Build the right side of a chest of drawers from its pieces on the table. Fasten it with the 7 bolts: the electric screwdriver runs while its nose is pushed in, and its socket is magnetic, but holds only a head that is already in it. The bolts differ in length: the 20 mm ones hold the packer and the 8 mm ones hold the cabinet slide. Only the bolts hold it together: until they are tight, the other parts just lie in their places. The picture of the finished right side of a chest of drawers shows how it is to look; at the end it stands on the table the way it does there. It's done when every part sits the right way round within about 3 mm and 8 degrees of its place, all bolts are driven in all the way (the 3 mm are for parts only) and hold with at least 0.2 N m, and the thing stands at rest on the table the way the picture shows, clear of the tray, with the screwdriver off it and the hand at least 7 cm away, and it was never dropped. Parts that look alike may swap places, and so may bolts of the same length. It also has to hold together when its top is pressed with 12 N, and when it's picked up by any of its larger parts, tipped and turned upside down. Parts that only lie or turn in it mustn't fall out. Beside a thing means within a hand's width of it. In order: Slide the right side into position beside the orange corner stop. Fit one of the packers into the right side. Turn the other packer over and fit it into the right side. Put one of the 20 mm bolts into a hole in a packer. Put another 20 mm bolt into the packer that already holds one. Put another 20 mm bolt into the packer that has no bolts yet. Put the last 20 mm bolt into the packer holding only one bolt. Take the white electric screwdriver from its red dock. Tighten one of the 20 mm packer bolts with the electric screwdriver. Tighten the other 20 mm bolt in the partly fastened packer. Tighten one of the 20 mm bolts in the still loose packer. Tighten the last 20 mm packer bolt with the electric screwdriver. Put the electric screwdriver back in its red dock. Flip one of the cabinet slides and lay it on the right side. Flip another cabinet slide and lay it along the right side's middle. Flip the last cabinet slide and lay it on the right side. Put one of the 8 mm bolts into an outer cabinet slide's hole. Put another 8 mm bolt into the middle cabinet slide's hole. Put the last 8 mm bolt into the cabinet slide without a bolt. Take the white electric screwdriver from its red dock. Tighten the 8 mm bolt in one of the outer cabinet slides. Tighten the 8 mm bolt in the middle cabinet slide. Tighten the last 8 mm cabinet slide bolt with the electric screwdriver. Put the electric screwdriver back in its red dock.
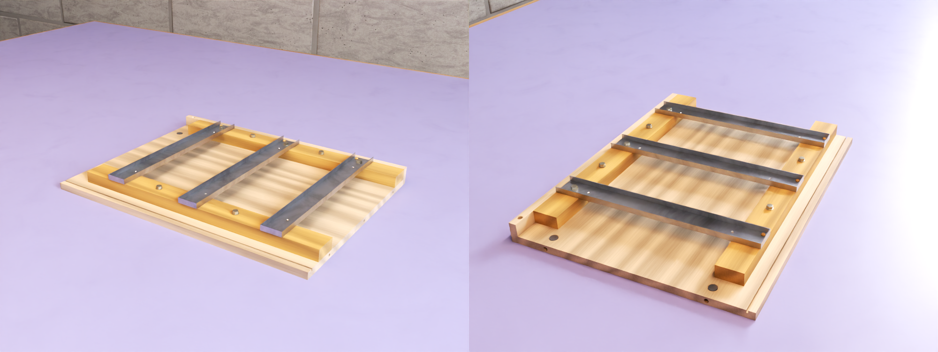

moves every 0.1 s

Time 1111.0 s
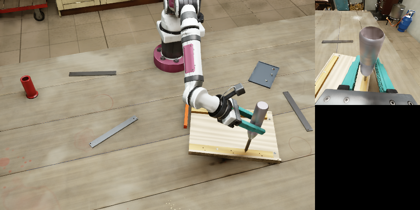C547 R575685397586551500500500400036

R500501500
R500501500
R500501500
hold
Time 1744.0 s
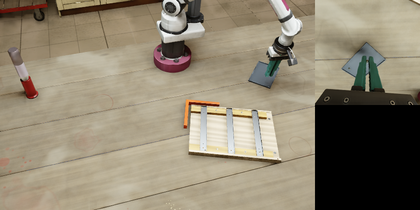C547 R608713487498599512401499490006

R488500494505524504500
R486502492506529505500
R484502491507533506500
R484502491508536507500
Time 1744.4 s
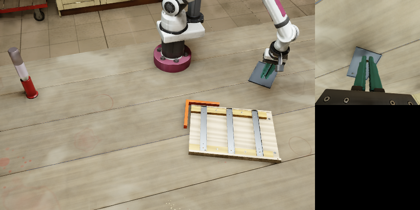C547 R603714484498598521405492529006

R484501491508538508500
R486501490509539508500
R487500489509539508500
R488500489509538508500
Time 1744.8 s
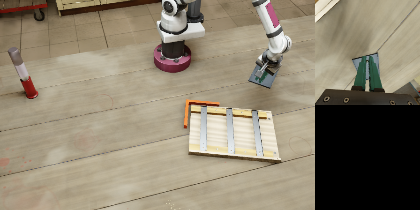C547 R597714480503594533436476573006

R489500489509538508500
R490500488510537509500
R492500486511537509500
R493499484511537508500
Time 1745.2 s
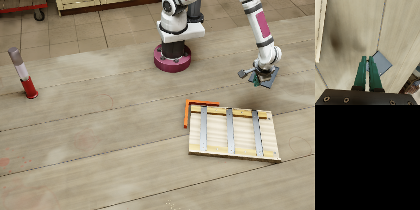C547 R593714475513589543486459590006

R494499482511537508500
R494499482512537508500
R495499481513537508500
R495499479514537508500
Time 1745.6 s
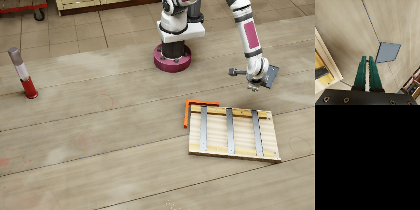C547 R590713468527584547537446575006

R495499476515537507500
R494499474515536506500
R494499472516536506500
R493500470517536506500
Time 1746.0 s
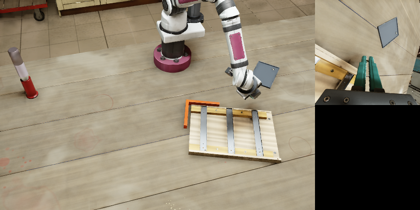C547 R588713457545577546572439532006

R492500468517536505500
R491499466518536504500
R490498465519536503500
R488498463519535502500
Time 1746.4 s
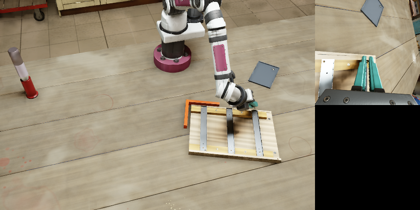C547 R585712443562569538578443475006

R486499461520535501500
R483500459521535500500
R480500458521534499500
R477499456521534498500
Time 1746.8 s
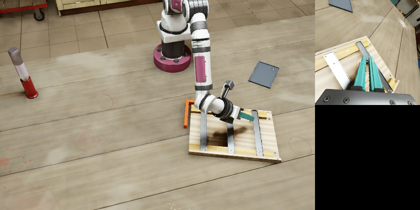C547 R578712426577559523554459426006

R475499455522534496500
R472500455522533494500
R470501455520531494500
R472502461517526494500
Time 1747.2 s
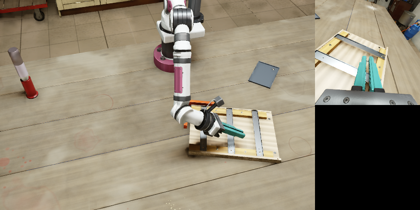C547 R568712410586550505516482403006

R476503470513520495500
R484504481508513496500
R492505491504508498500
R497503497
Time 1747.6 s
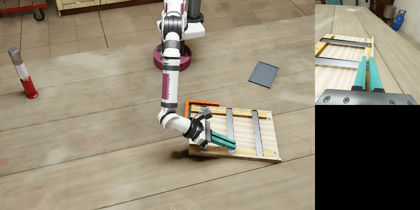C547 R559713398589545491490500401006

hold
hold
R501500500500500500500
hold
hold
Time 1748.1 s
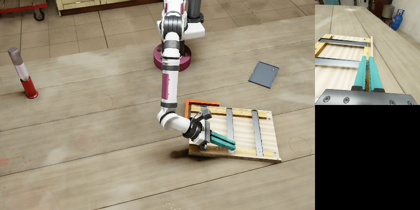C547 R559714398589545490489500401006

hold
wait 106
R500502500
R501506500
R503510500
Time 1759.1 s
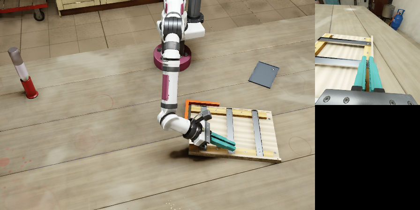C547 R559715398589545490489500401006

R503508500
R501504500
hold
hold
hold
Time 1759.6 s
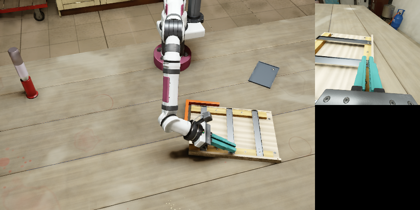C547 R560717398589544490489500401006

hold
hold
hold
hold
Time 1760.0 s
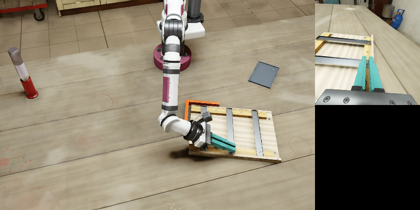C547 R560717398589544490489500401006

hold
hold
hold
hold
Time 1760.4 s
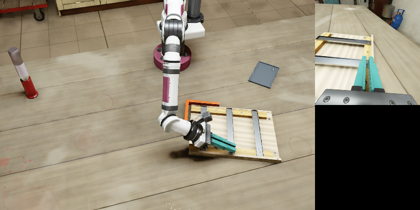C547 R560717398589544490489500401006

hold
hold
hold
hold
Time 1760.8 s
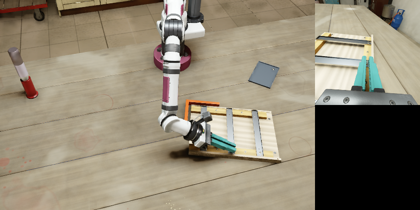C547 R560717398589544490489500401006

hold
hold
hold
hold
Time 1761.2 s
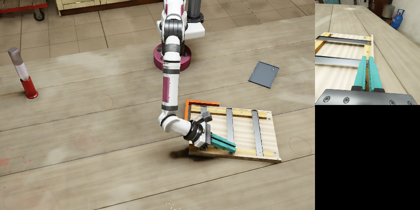C547 R560717398589544490489500401006

hold
hold
hold
hold
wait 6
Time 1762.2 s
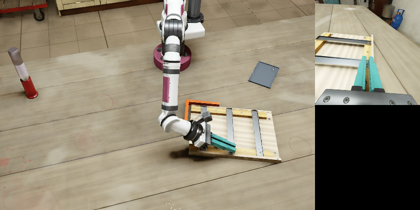C547 R560717398589544490489500401006

hold
hold
hold
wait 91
R499500501
